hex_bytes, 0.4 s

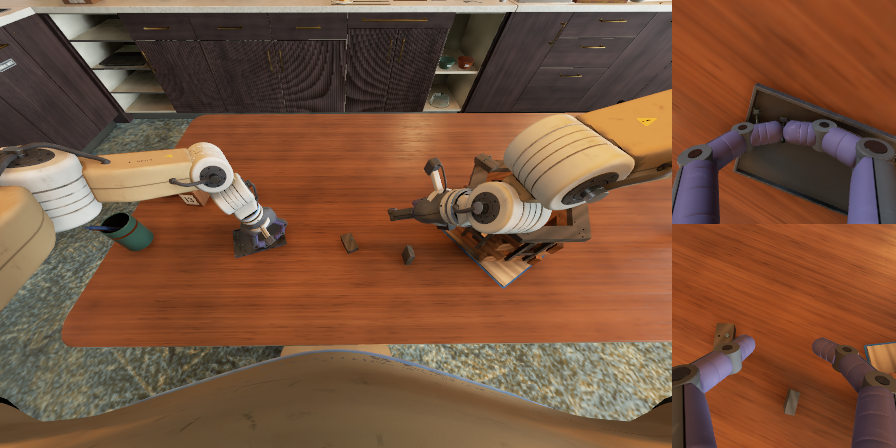R 159 400 324, -24 75 61, 92 -1 38, 48, tips 0 -33 146, 0 32 146. L -182 578 344, 14 98 12, -76 18 -62, 0, tips 0 8 130, 0 -8 131. Base. Head 0 55. Camera 580, 0 82 57, 100 0 0

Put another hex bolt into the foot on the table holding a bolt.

8008008008008008009D88008008008008008007F97FC7F9800800800FFF8007ED7E38008447D0800800800800800
